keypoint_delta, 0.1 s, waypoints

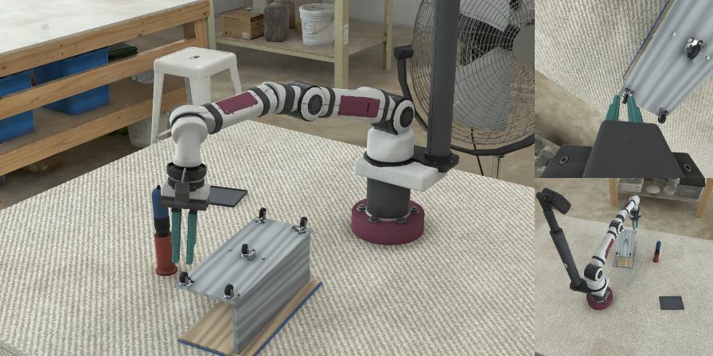R -176 711 1253, -11 99 -10, 99 10 -9, 13. Camera 887, -1 41 91, 100 3 0

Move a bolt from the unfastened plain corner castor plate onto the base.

R497500502501499489500501509
